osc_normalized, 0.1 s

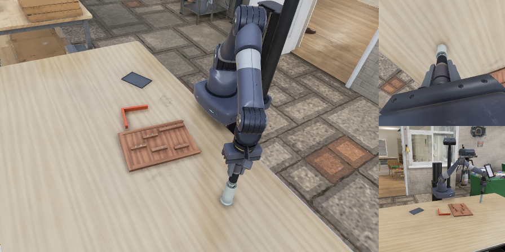R 368 466 938, 0 1 -100, 94 -34 0, 30. Base. Camera 844 817 1641, -44 -59 -68, -84 54 8

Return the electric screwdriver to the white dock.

[0.000, 0.000, -0.011, 0.000, 0.000, 0.000, 0.99, 0.000, 0.000, 0.000]
